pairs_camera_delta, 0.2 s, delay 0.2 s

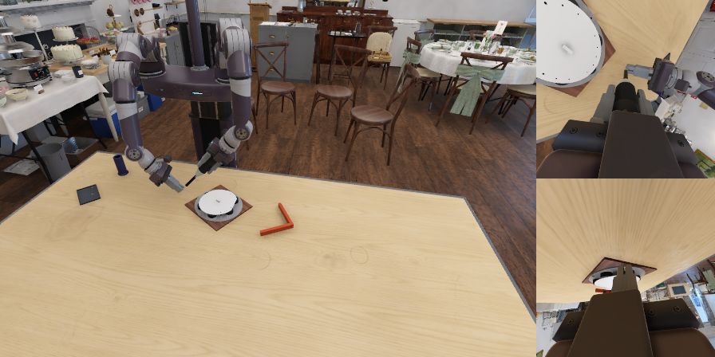R -370 41 1155, 60 64 48, -2 -59 80, 2. L -246 -46 1087, -70 57 43, -72 -56 -41, 38. Base. Camera 782, 2 -80 -59

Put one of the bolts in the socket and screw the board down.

R: position x=+6 y=-4 z=-4 grip=-2 | L: position x=+0 y=-1 z=+0 grip=-10 | base forward=+0 left=+0 turn_left=+0.0
